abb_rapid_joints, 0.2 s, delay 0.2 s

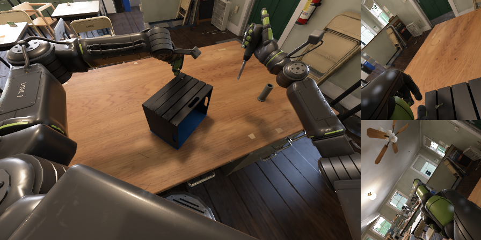R joints 61 22 -47 74 124 -17 26, 657 11 400, 1 98 20, 99 -3 10, 0, tips 67 95 79, 22 45 82, 5 40 76, -11 37 72, -30 50 77. L joints 95 49 -91 105 51 -69 67, 585 213 239, 17 1 -98, -98 -7 -17, 2, tips 18 -35 106, 18 -60 108, 6 -44 74, -10 -40 66, -21 -39 59. Torso joints 392. Base. Camera 94 26 592, 55 20 -81, 35 -94 0
T_ROB_R: MoveAbsJ [60.7,21.6,-46.5,73.7,123.6,-16.7,26.1], vmax, fine, tool0;
T_ROB_R: g_MoveTo 0.0;
T_ROB_R: Set_thumb [66.7,94.7,78.7];
T_ROB_R: Set_index [21.7,45.1,81.8];
T_ROB_R: Set_middle [5.2,39.8,76.1];
T_ROB_R: Set_ring [-11.0,37.2,72.2];
T_ROB_R: Set_little [-29.6,49.7,76.5];
T_ROB_L: MoveAbsJ [94.5,49.4,-91.4,104.9,50.7,-69.2,67.4], vmax, fine, tool0;
T_ROB_L: g_MoveTo 2.1;
T_ROB_L: Set_thumb [17.5,-34.6,106.2];
T_ROB_L: Set_index [18.3,-59.7,108.1];
T_ROB_L: Set_middle [6.4,-43.6,74.3];
T_ROB_L: Set_ring [-9.6,-40.3,66.0];
T_ROB_L: Set_little [-21.0,-39.1,59.3];
Set_torso [392.1];
Set_base [0.0,0.0,0.0];

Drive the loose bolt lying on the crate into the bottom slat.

T_ROB_R: MoveAbsJ [67.1,9.7,-48.9,64.2,126.6,-22.7,23.0], vmax, fine, tool0;
T_ROB_R: Set_thumb [64.1,95.5,79.6];
T_ROB_R: Set_index [21.7,44.3,78.0];
T_ROB_R: Set_middle [5.2,40.5,71.8];
T_ROB_R: Set_ring [-11.2,38.6,69.5];
T_ROB_R: Set_little [-29.4,49.7,75.9];
T_ROB_L: MoveAbsJ [94.5,49.6,-91.4,105.1,50.5,-69.2,67.6], vmax, fine, tool0;
T_ROB_L: g_MoveTo 1.7;
T_ROB_L: Set_thumb [17.6,-34.7,106.9];
T_ROB_L: Set_index [18.4,-58.8,108.2];
T_ROB_L: Set_middle [5.8,-43.8,73.9];
T_ROB_L: Set_ring [-10.4,-39.9,65.6];
T_ROB_L: Set_little [-20.8,-39.1,59.3];
Set_base [0.1,-0.1,0.0];
